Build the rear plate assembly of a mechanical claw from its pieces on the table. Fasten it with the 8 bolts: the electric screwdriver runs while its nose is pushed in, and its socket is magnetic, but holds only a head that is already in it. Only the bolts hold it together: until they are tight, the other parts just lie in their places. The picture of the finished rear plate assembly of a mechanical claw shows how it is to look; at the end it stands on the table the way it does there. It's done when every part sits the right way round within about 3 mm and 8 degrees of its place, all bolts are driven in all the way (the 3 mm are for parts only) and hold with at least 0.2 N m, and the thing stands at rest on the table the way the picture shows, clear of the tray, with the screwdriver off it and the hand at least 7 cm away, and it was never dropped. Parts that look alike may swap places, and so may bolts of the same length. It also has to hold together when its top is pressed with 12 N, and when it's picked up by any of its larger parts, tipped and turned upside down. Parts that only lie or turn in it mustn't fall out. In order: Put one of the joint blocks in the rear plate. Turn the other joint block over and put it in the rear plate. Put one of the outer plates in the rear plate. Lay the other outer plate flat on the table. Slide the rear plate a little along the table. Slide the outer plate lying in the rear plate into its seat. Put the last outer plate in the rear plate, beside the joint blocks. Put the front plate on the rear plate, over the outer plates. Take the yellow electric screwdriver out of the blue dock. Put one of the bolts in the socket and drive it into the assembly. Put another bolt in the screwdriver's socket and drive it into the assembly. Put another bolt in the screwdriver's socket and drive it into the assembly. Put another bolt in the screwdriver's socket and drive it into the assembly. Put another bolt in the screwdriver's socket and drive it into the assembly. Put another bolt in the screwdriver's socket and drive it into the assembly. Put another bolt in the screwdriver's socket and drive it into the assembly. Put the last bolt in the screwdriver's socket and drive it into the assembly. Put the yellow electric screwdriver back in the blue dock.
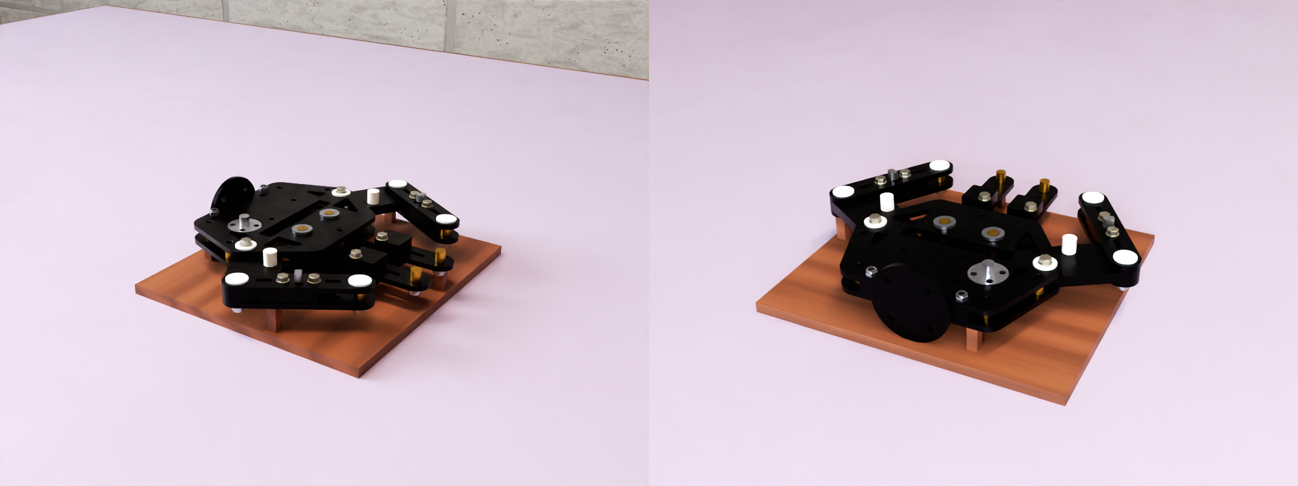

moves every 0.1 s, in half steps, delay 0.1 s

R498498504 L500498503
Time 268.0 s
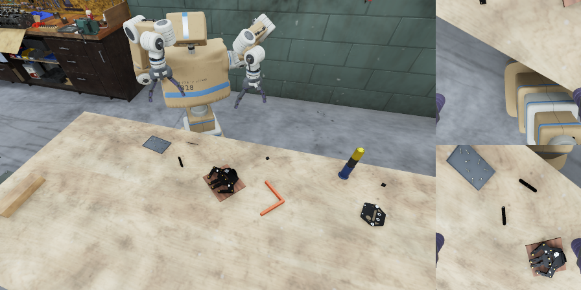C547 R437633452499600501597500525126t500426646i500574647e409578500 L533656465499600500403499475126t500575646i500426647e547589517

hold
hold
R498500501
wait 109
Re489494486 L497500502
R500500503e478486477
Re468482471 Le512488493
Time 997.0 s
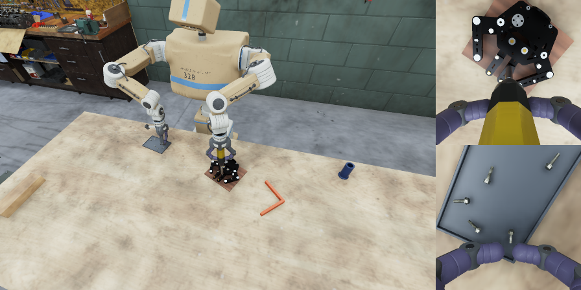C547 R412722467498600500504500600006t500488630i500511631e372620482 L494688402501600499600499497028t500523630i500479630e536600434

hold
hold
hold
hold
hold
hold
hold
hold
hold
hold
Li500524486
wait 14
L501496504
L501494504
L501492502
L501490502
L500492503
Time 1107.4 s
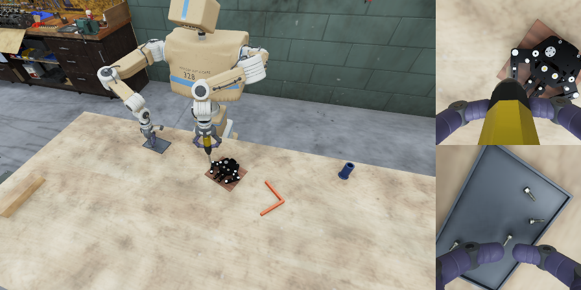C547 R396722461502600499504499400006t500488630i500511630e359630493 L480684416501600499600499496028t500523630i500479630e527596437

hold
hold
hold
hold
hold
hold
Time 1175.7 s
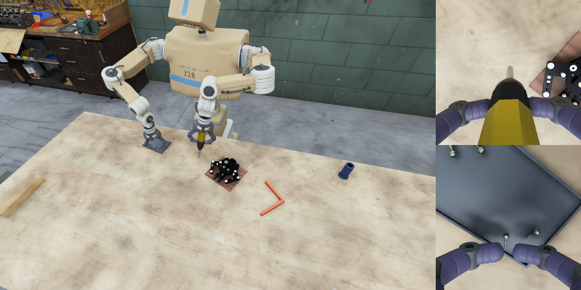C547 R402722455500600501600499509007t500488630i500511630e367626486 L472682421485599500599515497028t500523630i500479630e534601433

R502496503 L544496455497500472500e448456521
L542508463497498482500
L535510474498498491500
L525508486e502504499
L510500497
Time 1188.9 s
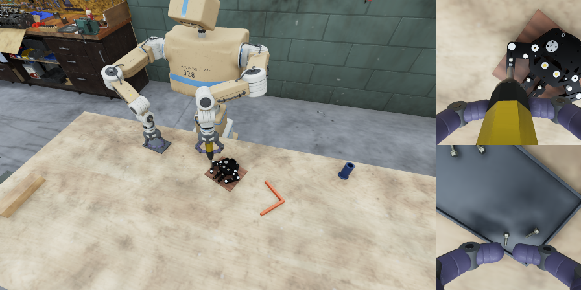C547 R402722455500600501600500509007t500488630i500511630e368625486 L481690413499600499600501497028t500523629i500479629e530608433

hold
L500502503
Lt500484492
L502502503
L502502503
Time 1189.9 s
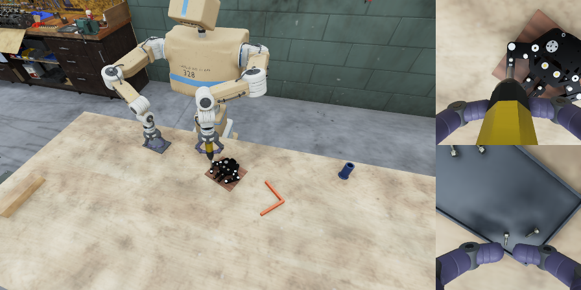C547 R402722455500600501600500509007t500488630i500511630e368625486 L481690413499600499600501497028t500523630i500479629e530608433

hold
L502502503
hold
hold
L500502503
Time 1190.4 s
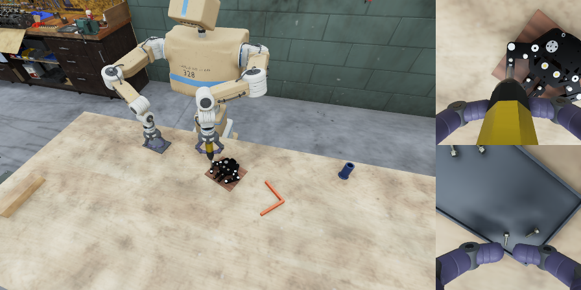C547 R402722455500600501600500509007t500488630i500511630e368625486 L481690413499600499600501497028t500523630i500479629e530608433

hold
L502502503
hold
Le496522498
Re503502498
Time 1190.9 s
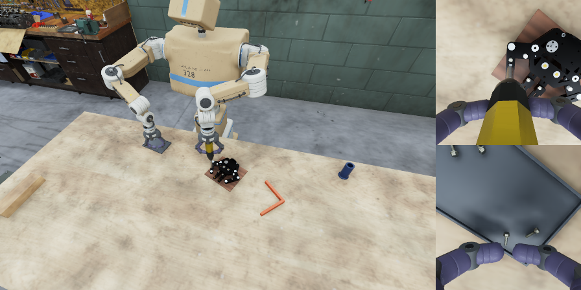C547 R402722455500600501600500509007t500488630i500511630e368625486 L481690413499600499600501497028t500523630i500479629e530610432

hold
hold
hold
hold
hold
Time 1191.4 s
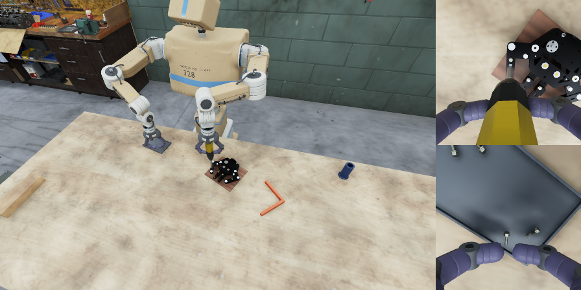C547 R402722455500600501600500509007t500488630i500511630e368625486 L481691413499600499600501497028t500523630i500479629e530611432

hold
L501502504
hold
hold
L501502502
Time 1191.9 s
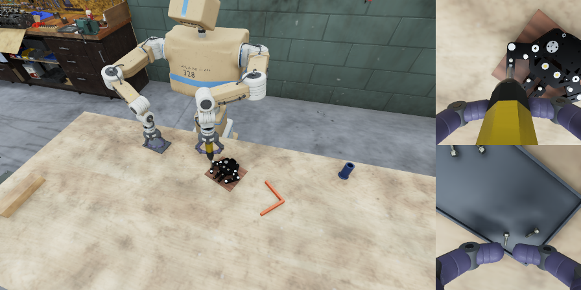C547 R402722455500600501600500509007t500488630i500511630e368625486 L481691413499600499600501497028t500523630i500479629e530611432

hold
hold
hold
hold
hold
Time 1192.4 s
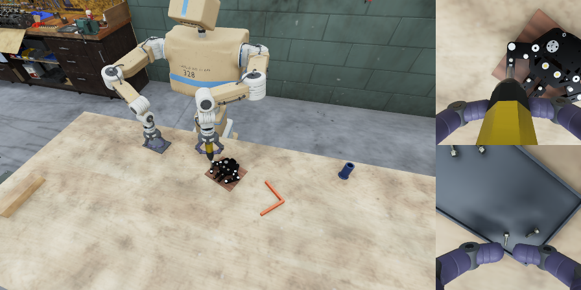C547 R402722455500600501600500509007t500488630i500511630e368625486 L481691413499600499600501497028t500523630i500479629e530611432

hold
hold
hold
hold
hold
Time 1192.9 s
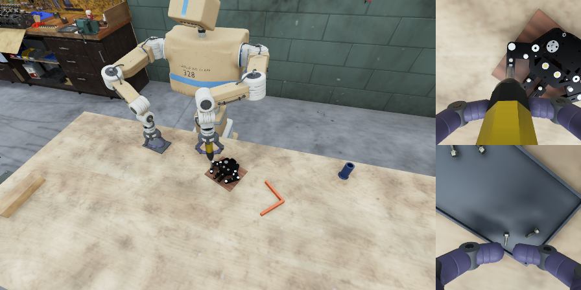C547 R402722455500600501600500509007t500488630i500511630e368625486 L481691413499600499600501497028t500523630i500479629e530612432

hold
L502502503
hold
hold
hold
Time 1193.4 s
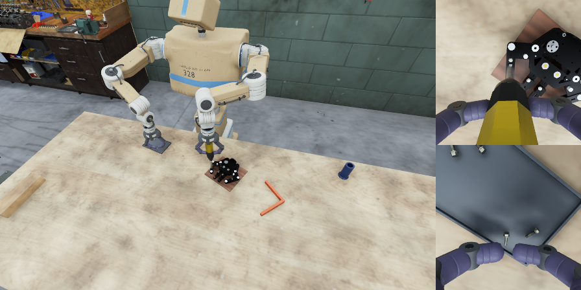C547 R402722455500600501600500509007t500488630i500511630e368625486 L481691413499600499600501497028t500523630i500479629e530612432

L501502504
hold
hold
hold
hold
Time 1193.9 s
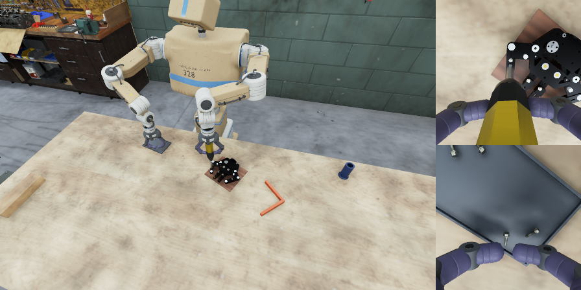C547 R402722455500600501600500509007t500488630i500511630e368625486 L481691413499600499600501497028t500523630i500479629e530612432

hold
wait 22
Li500524487
hold
L501496502e494492502
Re503502498 L504494502
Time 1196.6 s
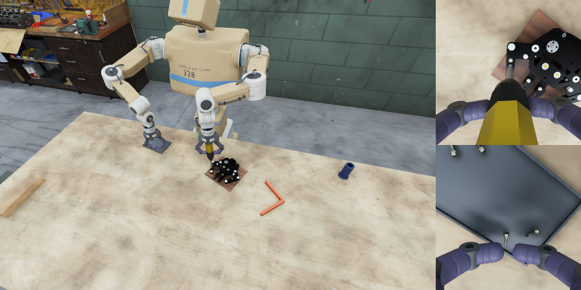C547 R402722455500600501600500509007t500488630i500511630e368625486 L481691413499600499600501497028t500523630i500479629e530612432

L507492502499500506500e517490500
L515494504501500514500e546490495
L527494502502500523500e581492494
L534498502501500532500
L540502503501502534500t500484491e612520503
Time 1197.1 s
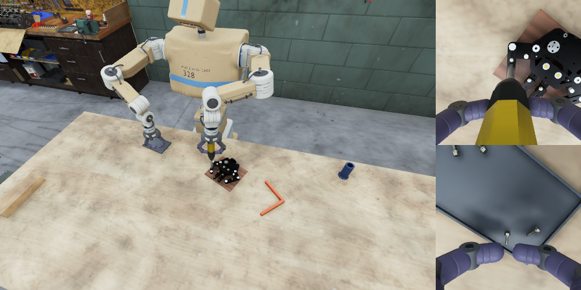C547 R402723455500600501600500509007t500488630i500511630e367627486 L484691413488599499599512497028t500523630i500479630e546610431

L536500501502502533500
L531502502502500529500
L525500504501500524500
L517496502500500517500
L510492500
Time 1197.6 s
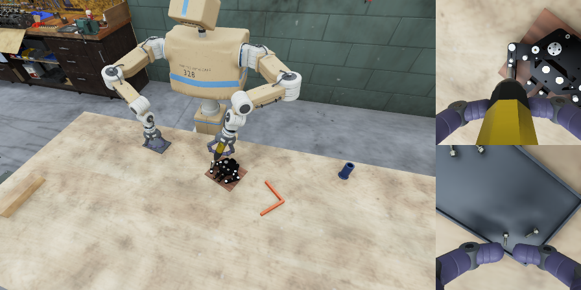C547 R403722455500600501600500509007t500488630i500511630e367625486 L492692413463593500593537497028t500523630i500479630e567616435

L504488499501500504500
L503484500
L502480503
L502480503
hold
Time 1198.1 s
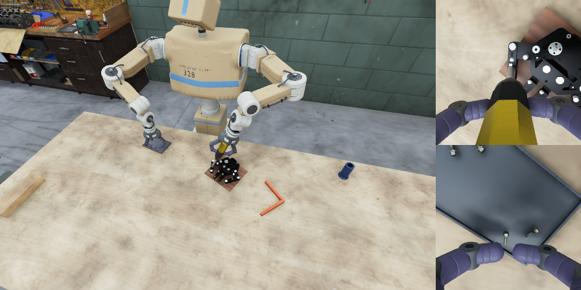C547 R403722455500600501600500509007t500488630i500511630e367625486 L493689412460592501592540497028t500523630i500479630e569615436

hold
L500496503
hold
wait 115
Rt500504500i500497500
R498506501t500506500i500495500
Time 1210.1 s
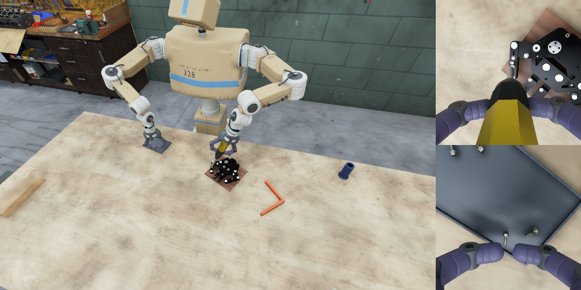C547 R403722455500600501600500509006t500489630i500511630e368625486 L493689412460592501592540497028t500523630i500479630e569615436

R497514500
R497516500t500504500i500495500
R497512500t500500499i500498499
R498506504t500503498i500494497
R499500506t500504497i500492495
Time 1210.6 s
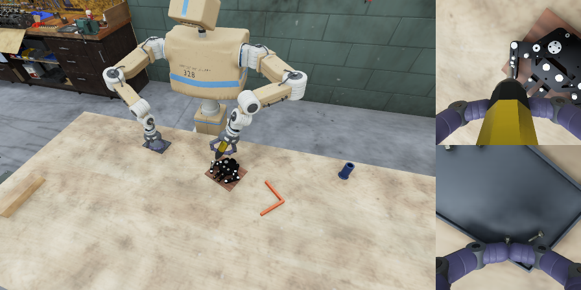C547 R402726454500600501600500509000t500493630i500507631e368628486 L493689412460592501592540497028t500523630i500479630e569615436

R498498511
R498498514
R499498516
R499498516
R499496516
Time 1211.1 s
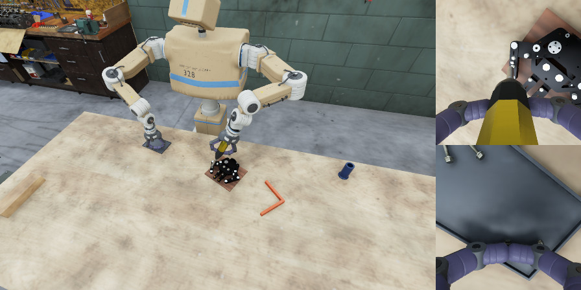C547 R402726457500600501600500509000t500494629i500506630e367628486 L493689412460592501592540497028t500523630i500479630e569615436

R499496516
R498496514
R496498515
R497498512
R500498510
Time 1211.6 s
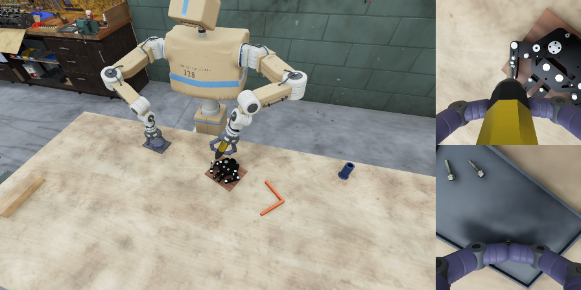C547 R401726460500600501600500509000t500494629i500506630e365628488 L493689412460592501592540497028t500523630i500479630e569615436

R499492506
R500484503
R500480500t500502499i500496497
R501482502t500498500i500501499
R501486502t500495501i500505501
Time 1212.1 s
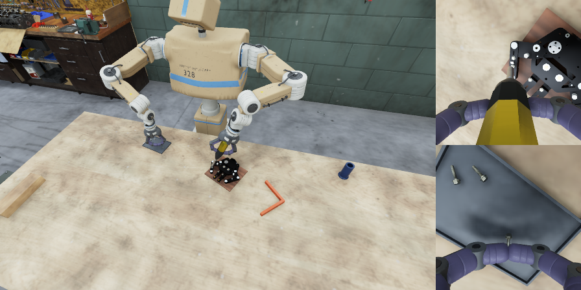C547 R401723461500600501600500509000t500493629i500506630e364627488 L493689412460592501592540497028t500523630i500479630e569615436

Rt500495501i500505501
hold
Ri500502500
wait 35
R500502503
R500512503
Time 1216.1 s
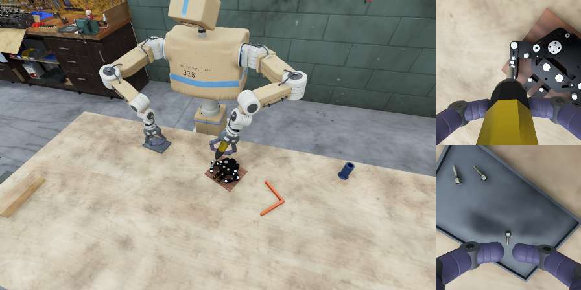C547 R402722461500600501600500509006t500488630i500511631e364626488 L493689412460592501592540497028t500523630i500479630e569615436

R501520504
R501520504
R500514503
R498506501
R500500503501500502500
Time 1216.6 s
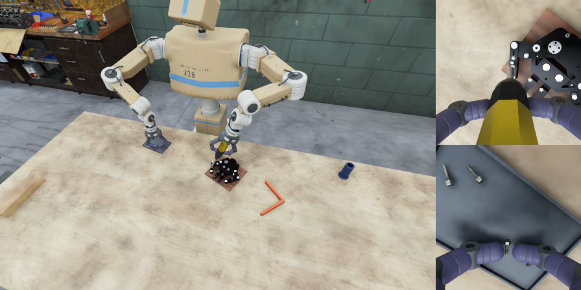C547 R402727461500600501600500509006t500488630i500511631e365629488 L493689412460592501592540497028t500523630i500479630e569615436

hold
R500498503500500500500
hold
hold
hold
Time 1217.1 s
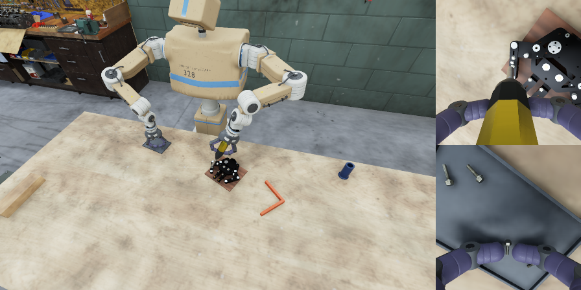C547 R402727461500600502600500509006t500488630i500511630e365629488 L493689412460592501592540497028t500523630i500479630e569615436

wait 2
R500500503t500499500
R500502503t500501500i500499500
Rt500503499i500496498
Rt500505498i500493497
hold
R501500502t500499502i500502502
hold
R500500503t500499501i500501501
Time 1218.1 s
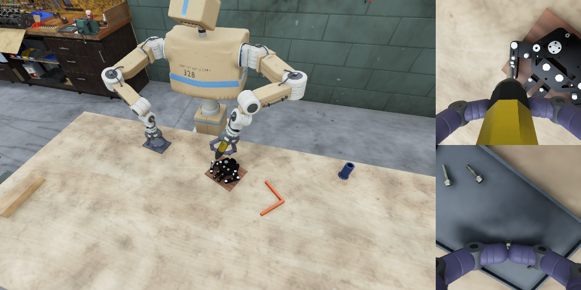C547 R402727461499600502600500509000t500492628i500507629e365629488 L493689412460592501592540497028t500523630i500479630e569615436

R500502503t500501500i500497499
Rt500502499i500495498
hold
Ri500497499
R500500503i500496499
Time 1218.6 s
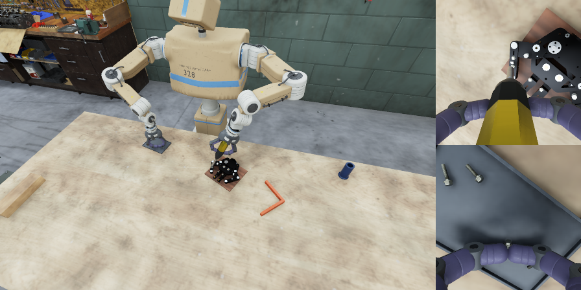C547 R402727461499600501600500509000t500492628i500507629e365629488 L493689412460592501592540497028t500523630i500479630e569615436

Rt500502499i500495498
hold
Rt500503499
Re494540512
hold
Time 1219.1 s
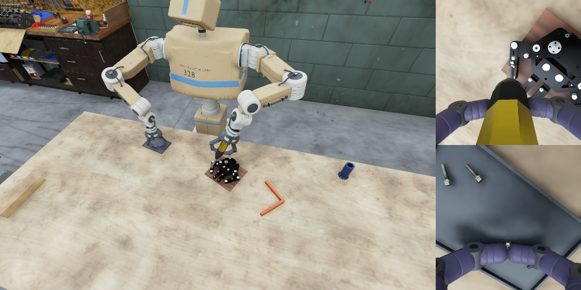C547 R402727461499600501600501509000t500492628i500506629e365632489 L493689412460592501592540497028t500523630i500479630e569615436

hold
hold
hold
hold
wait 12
R500498503
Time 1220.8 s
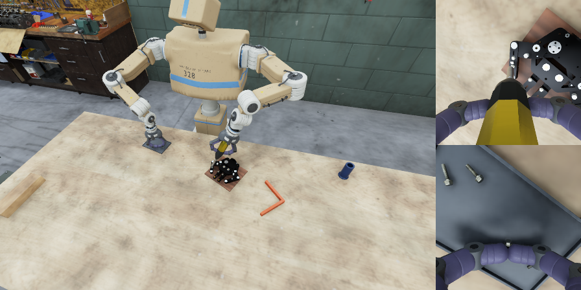C547 R402727461499600502600500509000t500492628i500506629e364634490 L493689412460592501592540497028t500523630i500479630e569616436

R500496503
R500492503 L493484508
R501486502 L481468514
R500482503500510500500t500503499e501478494 L464460529499500506500
R496482505500526500500 L455466546500500513500
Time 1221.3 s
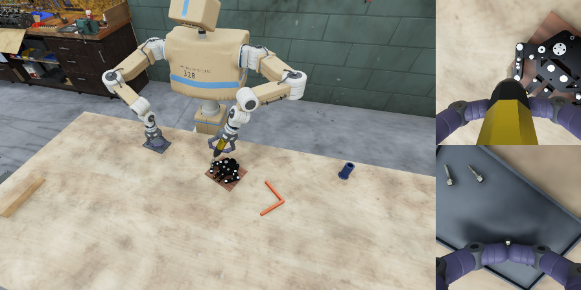C547 R402725461500600502600500507000t500492629i500506629e364632489 L489684415459591501591541497028t500523630i500479630e568614435

R493484508500550500500i500494497 L450486560500500523500e512516503
R491490512500574500500e491490504 L449510568501500532500
R491494514500590500500 L447524572502500536500
R492494513500592500500e490498507 L444528569502500536500
R492494513500592500500e494490505 L440528567502502536500
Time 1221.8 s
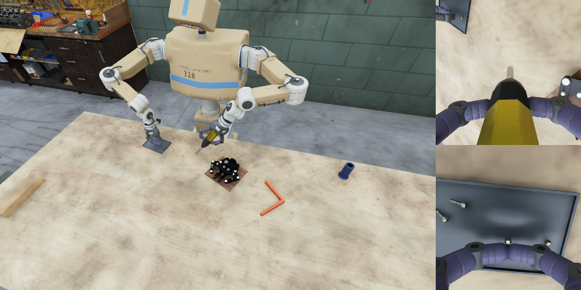C547 R400723463501600501583500444000t500492629i500506630e361630491 L474687432437577501577563498028t500523630i500479630e573625437

R491494514500594500500 L440534570502502536500
R491494514502594499500 L442536569501500534500
R491494514501596494500e480508520 L441538572500500537500
R491494514500584490500 L438536571500500537500e487596532
R493496510502562486500 L437538570501500534500
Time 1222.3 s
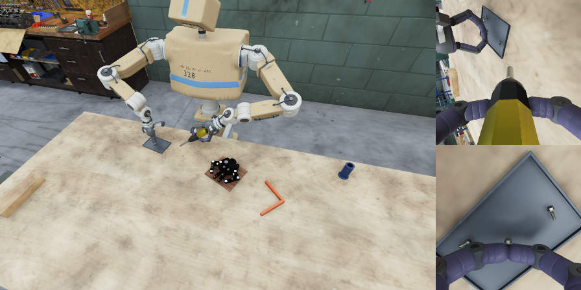C547 R397722466505600500515499401000t500492629i500506630e356630496 L457697449416553503553585498028t500523630i500479630e572648443

R495496506503538480500 L435536564500500533500
R495498504502518479500 L435534556499500528500
R497498502500504480500 L436528541500498520500
R498498501498500481500 L438526527500498513500e440544520
R500498503498500481500 L442524516499500508500
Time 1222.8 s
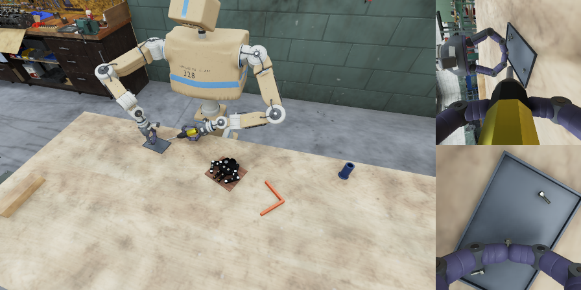C547 R397722466522598500497500400000t500492629i500506630e350632504 L440705461406534502534594499028t500523630i500479630e559667452

R500498503500500480500 L446520508
R501498502498500481500 L451516504
R501498502498500487500 L460514503
R501498502500500493500 L472510503
L488502501
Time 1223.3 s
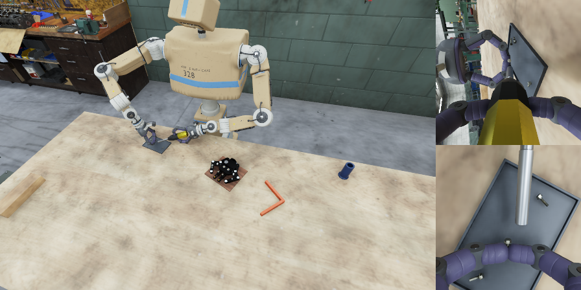C547 R396722466535594499497500400000t500492629i500506630e347633509 L428710462406533502533594499028t500523630i500479630e549671454

R503496500499500498500
hold
R501496502500500500500
hold
hold
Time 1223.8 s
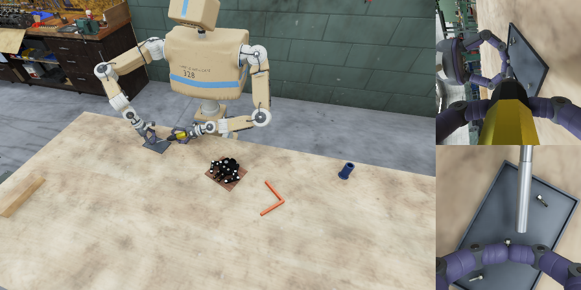C547 R396722466536593499497500400000t500492629i500506630e347633510 L427710462406533502533594498028t500523630i500479630e547671454

hold
hold
hold
hold
hold
hold
hold
hold
hold
hold
hold
hold
hold
hold
Ri500494496
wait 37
L502496506
L500494513
L496494515
L497494512
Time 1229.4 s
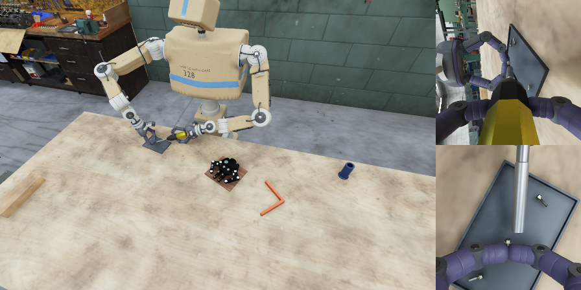C547 R396722466536593499497500400000t500493629i500506630e347633510 L427710463406533502533594498028t500523630i500479630e547671455

L497496510
R501496502 L496496505
L497498502
L497498502
L497498502
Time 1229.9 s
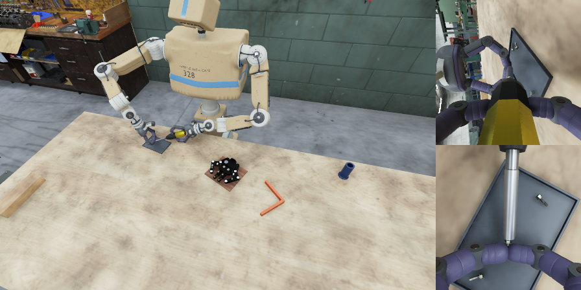C547 R396722466536593499497500400000t500493629i500506630e347633510 L425710465406533502533594498028t500523630i500479630e545672455

L496498501
L494498502
Ri500493495 L495496504
L495498504
L494500502
